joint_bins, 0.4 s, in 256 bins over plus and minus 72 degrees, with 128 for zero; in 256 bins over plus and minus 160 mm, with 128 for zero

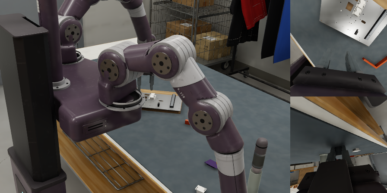R joints 70 71 53 42 54 52 17, 297 -421 22, 49 50 -71, -72 70 0, 23. L joints 8 40 43 73 1 25 -129, 466 245 152, 0 0 -100, 86 -51 0, 46. Torso joints 835. Base. Camera -416 -932 845, 54 71 -45, 81 -59 2

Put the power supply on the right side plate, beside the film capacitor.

122 102 143 142 134 112 120 45 128 128 128 128 128 128 128 125 128 128 128 128
